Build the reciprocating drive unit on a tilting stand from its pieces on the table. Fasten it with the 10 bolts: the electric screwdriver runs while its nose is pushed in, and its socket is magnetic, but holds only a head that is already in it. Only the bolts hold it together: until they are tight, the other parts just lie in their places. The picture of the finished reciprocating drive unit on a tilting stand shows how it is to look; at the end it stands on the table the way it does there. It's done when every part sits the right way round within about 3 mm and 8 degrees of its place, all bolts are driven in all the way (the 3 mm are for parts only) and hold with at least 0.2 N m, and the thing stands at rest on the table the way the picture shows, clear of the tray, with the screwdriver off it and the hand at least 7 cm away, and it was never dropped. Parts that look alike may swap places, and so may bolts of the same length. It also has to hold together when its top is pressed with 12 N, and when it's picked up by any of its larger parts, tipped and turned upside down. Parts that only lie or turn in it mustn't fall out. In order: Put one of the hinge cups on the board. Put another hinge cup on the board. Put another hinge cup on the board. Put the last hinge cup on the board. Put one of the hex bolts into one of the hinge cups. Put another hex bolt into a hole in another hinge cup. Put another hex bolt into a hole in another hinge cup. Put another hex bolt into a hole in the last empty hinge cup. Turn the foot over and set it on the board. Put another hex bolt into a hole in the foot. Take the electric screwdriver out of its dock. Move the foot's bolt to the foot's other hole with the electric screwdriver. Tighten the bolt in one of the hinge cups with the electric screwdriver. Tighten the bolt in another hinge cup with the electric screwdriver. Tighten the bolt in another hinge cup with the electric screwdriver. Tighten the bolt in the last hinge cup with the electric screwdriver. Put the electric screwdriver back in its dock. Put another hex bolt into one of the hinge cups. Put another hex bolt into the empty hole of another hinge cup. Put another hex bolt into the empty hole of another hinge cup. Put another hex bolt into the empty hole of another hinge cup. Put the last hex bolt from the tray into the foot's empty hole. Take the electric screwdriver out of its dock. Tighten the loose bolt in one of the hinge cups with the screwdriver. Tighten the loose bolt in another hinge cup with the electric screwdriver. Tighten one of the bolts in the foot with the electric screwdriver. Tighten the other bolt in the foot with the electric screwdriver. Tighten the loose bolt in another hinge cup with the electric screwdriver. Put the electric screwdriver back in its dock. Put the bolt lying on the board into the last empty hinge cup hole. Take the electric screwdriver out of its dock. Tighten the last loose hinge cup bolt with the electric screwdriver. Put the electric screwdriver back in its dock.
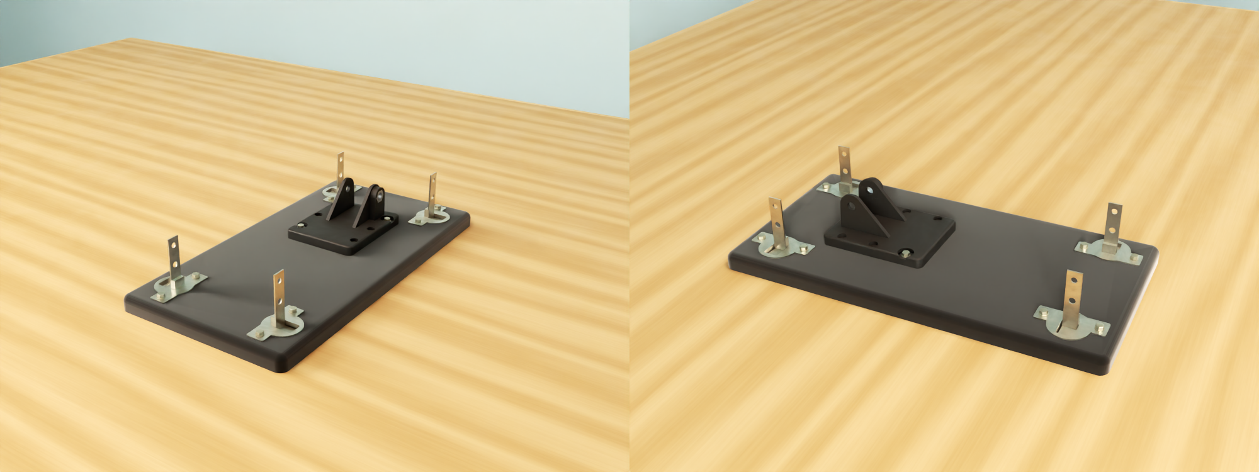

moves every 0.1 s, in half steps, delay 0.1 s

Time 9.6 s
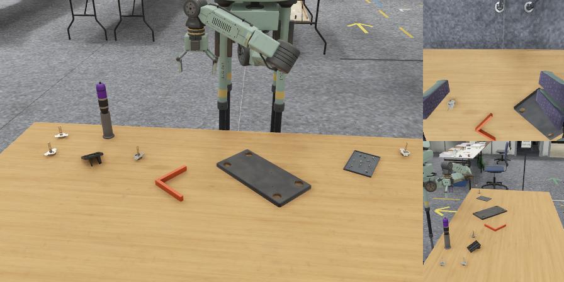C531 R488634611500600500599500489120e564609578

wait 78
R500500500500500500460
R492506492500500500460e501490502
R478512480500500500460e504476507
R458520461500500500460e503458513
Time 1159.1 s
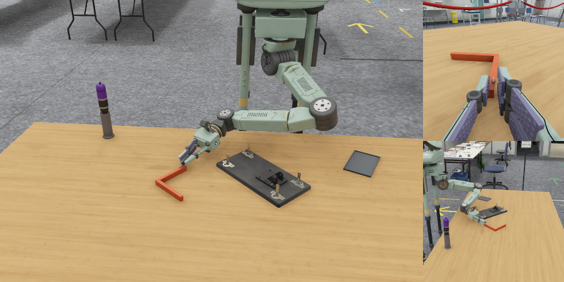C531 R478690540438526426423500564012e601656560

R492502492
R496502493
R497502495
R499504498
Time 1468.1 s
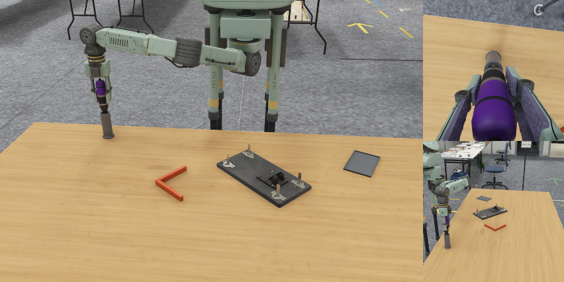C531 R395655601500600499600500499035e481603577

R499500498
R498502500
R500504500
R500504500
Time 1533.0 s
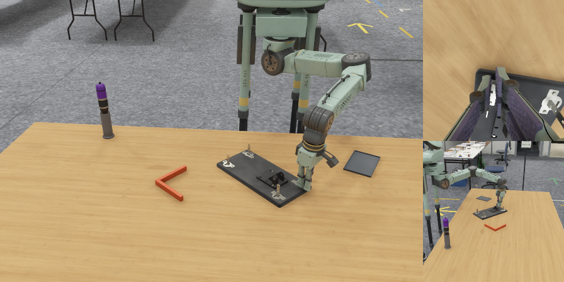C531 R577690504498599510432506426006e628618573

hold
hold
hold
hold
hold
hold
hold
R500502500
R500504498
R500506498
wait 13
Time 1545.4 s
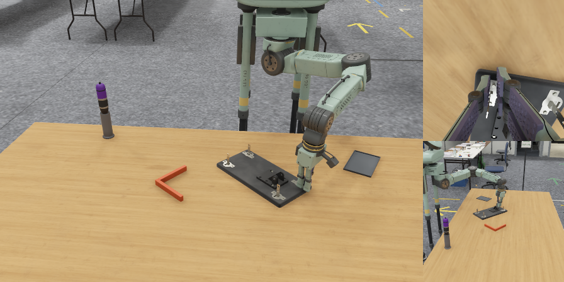C531 R577690505498599510432506426010e628619573

R498480500
R498466500
R499448498e495472503
R499438498
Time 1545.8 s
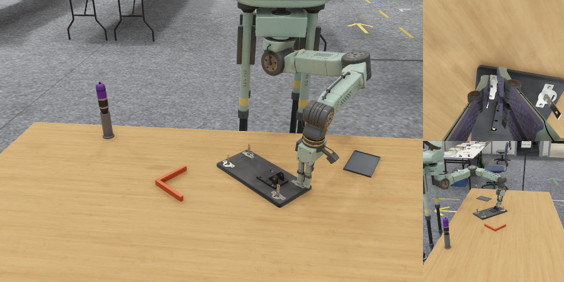C531 R577684504498600510433506426010e628615574

R500446500
R500464502
R500482500
hold
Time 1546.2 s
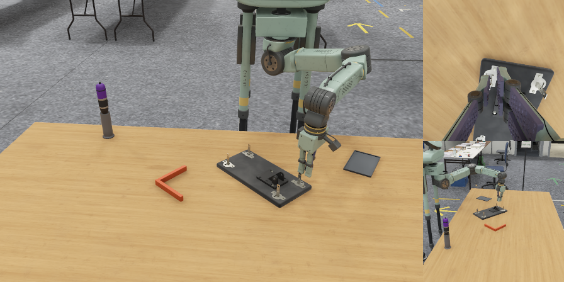C531 R577676504498600510432506426010e627612574

R500500500
hold
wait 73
R500494500
R498478501e495484503
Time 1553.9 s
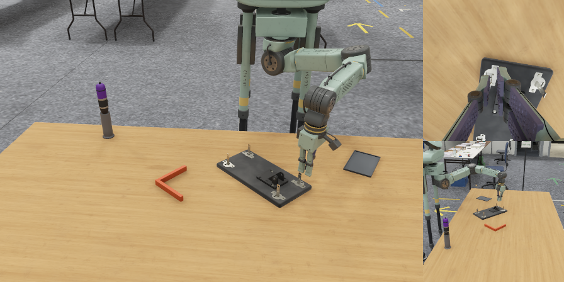C531 R577675504498599510432506426010e627612574

R500460502
R501450502
R502454500
R502474499
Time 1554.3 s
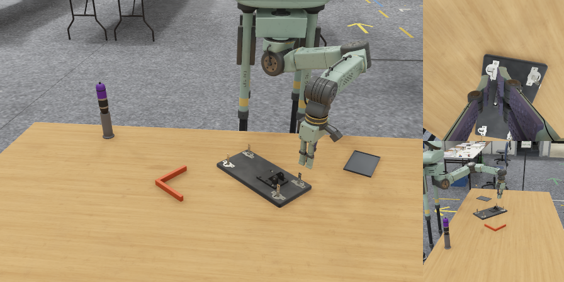C531 R577666505498600510433506426010e626607575

R502490499
hold
hold
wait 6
B500497500
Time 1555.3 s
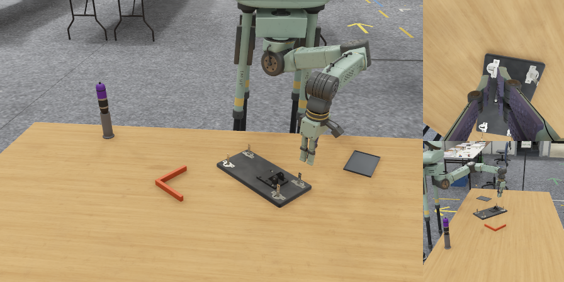C531 R577665505498599510432506426010e626607575

B501491500
B502482500
B503474500
B504467500
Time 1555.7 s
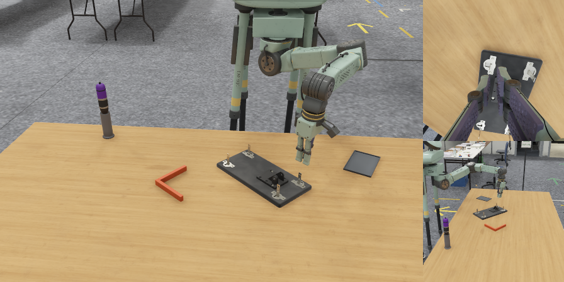C531 R571665505498599510432506426010e620607575

B504463500
B504461500
B504460500
B505463500
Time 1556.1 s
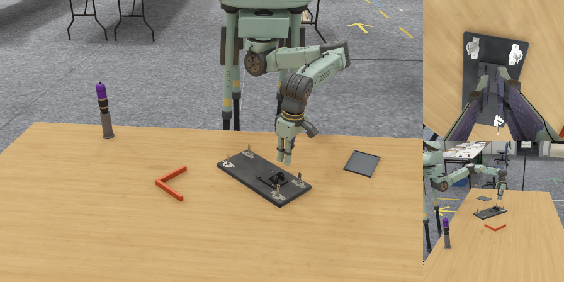C531 R555665504498599510432506426010e604607575

B504467500
B503473500
B502481500
B501489500
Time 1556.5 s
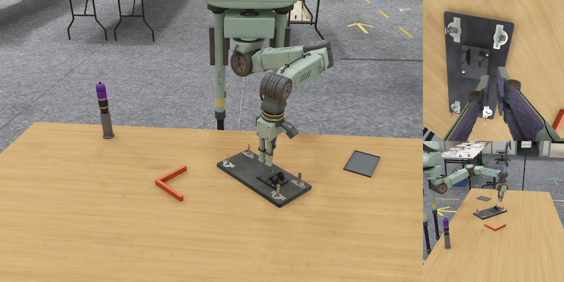C531 R543665504498600510432506427010e592607575

hold
hold
hold
hold
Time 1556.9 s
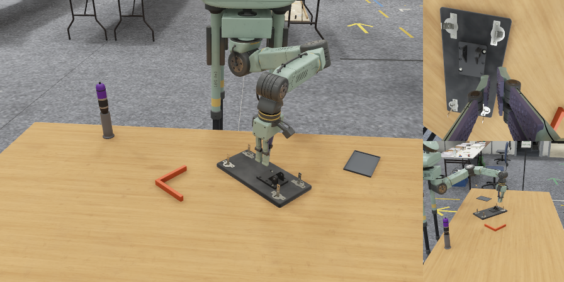C531 R543665504498599510432506426010e591607575

hold
hold
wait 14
R497500503500500500540
R483496510500500500540
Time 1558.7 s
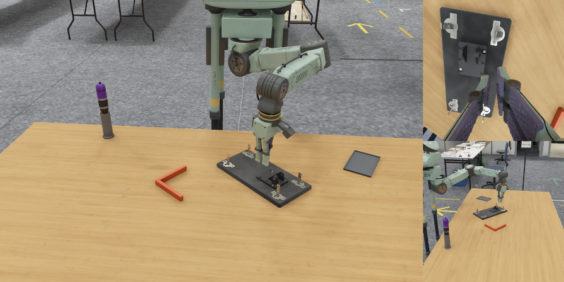C531 R542665504498599510432506426011e591607575

R466492522500502500540
R439486537498502500538e493482502
R418480548498502500500
R406474557e482474498
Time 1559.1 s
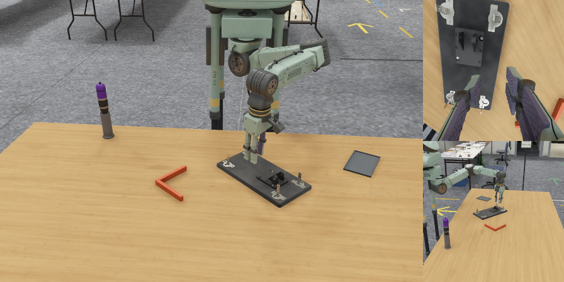C531 R529662513499600509432505427051e590604575

R405474559500502500500e482492489
R405474561500504502500
R407476560
R409476558498502500500
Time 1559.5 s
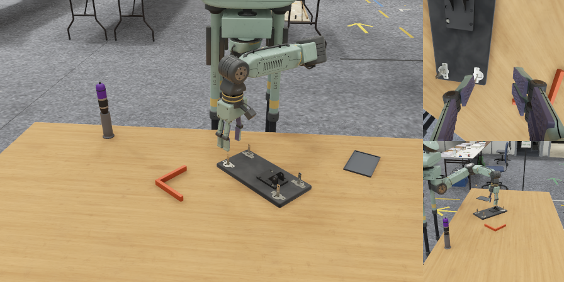C531 R512657524498600508430505428058e586602573

R411478559498502500500
R409480560e460510472
R410480562500502500500
R406478563500504500500
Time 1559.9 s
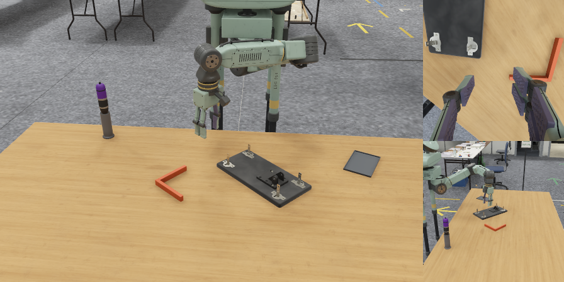C531 R494653536499600506429504429057e577602568

R409476562
R407478560500502502500e435496472
R408478558498502501500e429504470
R412476557
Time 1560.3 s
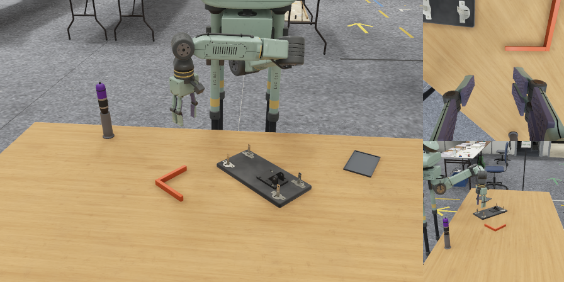C531 R475648549499600505428503431057e563600562

R411474559498504500500
R409472560e417472494
R405474561e408490490
R406478557500502502500e404506489
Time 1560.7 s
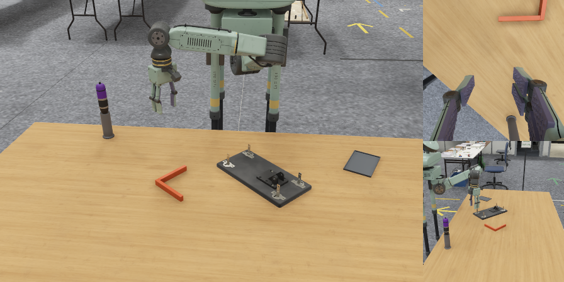C531 R454642563500600504427503432057e545597560

R407480553498504501500
R406478557
R407476561498502501500e405480518
R409476562500502502500
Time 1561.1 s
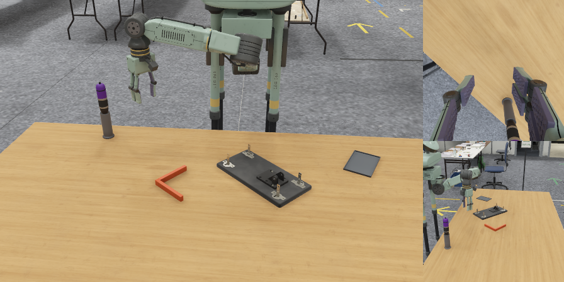C531 R435638575500600503425502433057e525596561

R412476557498502501500
R410476554498504501500e405484534
R410476554
R410476554498502501500
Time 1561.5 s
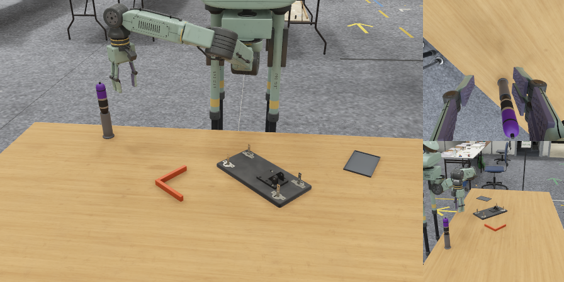C531 R417632587500600502424501435057e506593568

R410476556498502501500e405490553
R412480557498502500500
R416482556498502501500
R433490545498502501500
